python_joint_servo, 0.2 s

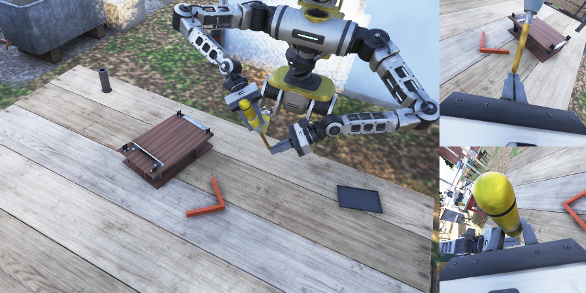R joints 97 47 -106 115 58 -21 71, 500 -30 257, 51 71 -49, 51 -71 -49, 33. L joints 61 50 -85 114 -123 25 10, 457 38 137, 42 -73 -54, -87 -50 0, 2. Torso joints 406. Base. Camera 1273 182 921, -66 -28 -70, -44 90 6
right.servo_j([1.689, 0.828, -1.853, 2.005, 1.011, -0.364, 1.236])
right.gripper.move(0.033)
left.servo_j([1.063, 0.873, -1.484, 1.982, -2.140, 0.435, 0.179])
left.gripper.move(0.002)
torso.move(0.406)
base.move(0.000, 0.000, 0.000)

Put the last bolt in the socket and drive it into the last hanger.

right.servo_j([1.690, 0.830, -1.852, 2.007, 1.009, -0.366, 1.237])
right.gripper.move(0.024)
left.servo_j([1.066, 0.871, -1.482, 1.983, -2.138, 0.439, 0.181])
left.gripper.move(0.000)
